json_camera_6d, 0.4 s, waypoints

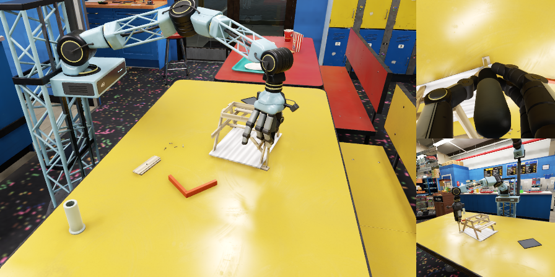R 224 -15 1196, -1 87 49, -73 32 -60, 24, tips 0 -22 175, 30 18 177, 0 26 178, -30 95 176. Base. Camera 729, -1 -87 -49
{"arm": {"position": [0.224, -0.015, 1.196], "rotation": [0.679, 0.364, -0.638, -0.734, 0.323, -0.598], "gripper": 0.024, "thumb": [0.000, -0.022, 0.175], "index": [0.030, 0.018, 0.177], "middle": [0.000, 0.026, 0.178], "ring": [-0.030, 0.095, 0.176]}, "base": [0.000, 0.000, 0.000]}

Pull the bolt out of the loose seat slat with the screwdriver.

{"arm": {"position": [0.223, -0.017, 1.195], "rotation": [0.679, 0.362, -0.638, -0.734, 0.322, -0.598], "gripper": 0.009, "thumb": [0.000, 0.002, 0.166], "index": [0.030, -0.001, 0.169], "middle": [0.000, 0.005, 0.171], "ring": [-0.030, 0.095, 0.176]}, "base": [0.000, 0.000, 0.000]}
